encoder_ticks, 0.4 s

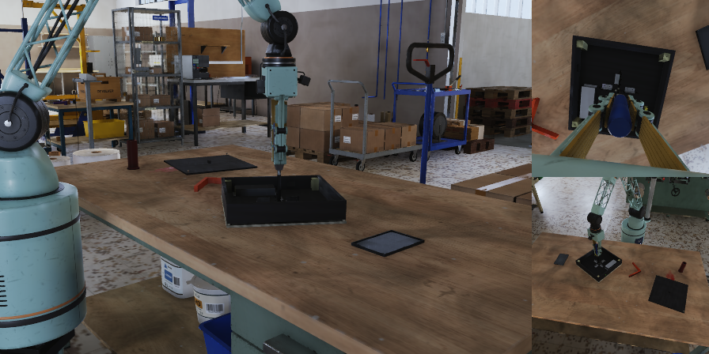R joints 67 27 114 1 39 6, 289 -615 160, 1 -1 -100, -96 -28 0, 31. Torso joints 5. Base. Camera -1141 -808 419, 96 15 -22, 16 -99 0
2814,2350,3347,2054,2487,2116,31,5,0,0,2048

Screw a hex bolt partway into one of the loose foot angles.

2814,2330,3332,2054,2521,2117,21,5,0,0,2048
